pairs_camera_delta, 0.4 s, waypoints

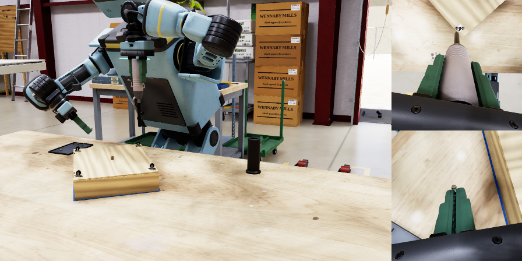R -385 -1 1406, 68 70 22, 28 3 -96, 2. L -189 -170 1291, 0 98 22, -78 -13 61, 33. Base. Camera 1168, -1 -97 -22

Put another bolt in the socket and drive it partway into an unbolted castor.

R: position x=-3 y=-10 z=+1 rotation rx=+6.7 ry=+14.6 rz=-4.3 grip=-2 | L: position x=+0 y=-1 z=+0 grip=-33 | base forward=+0 left=+0 turn_left=+0.0
